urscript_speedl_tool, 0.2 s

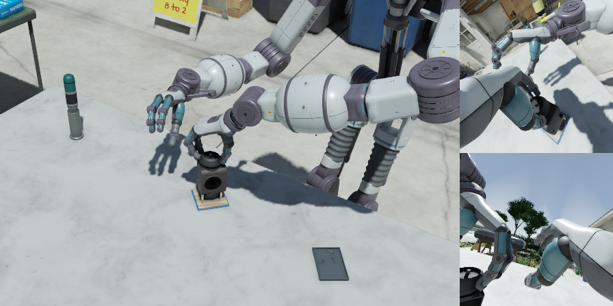R -138 901 1289, -9 54 -84, -37 -80 -48, 84, tips 21 6 153, 34 110 155, 9 110 154. L -5 953 1268, 0 100 7, 94 2 -34, 53, tips 21 -20 153, 34 -93 155, 9 -94 155. Base. Camera 1112, 3 60 80, 100 -5 0

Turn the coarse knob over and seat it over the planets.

speedl(in_tool([0.000, 0.000, 0.000, 0.00, 0.00, 0.00]), a=5) # right
rq_move(75) # right
set_thumb([0.000, 0.000, 0.000]) # right
set_index([0.000, 0.000, 0.000]) # right
set_middle([0.000, 0.000, 0.000]) # right
speedl(in_tool([0.001, -0.003, -0.013, -0.01, 0.03, 0.04]), a=5) # left
rq_move(148) # left
set_thumb([0.000, 0.000, 0.000]) # left
set_index([0.000, 0.000, 0.000]) # left
set_middle([0.000, 0.000, 0.000]) # left
set_base([0.000, 0.000, 0.00])
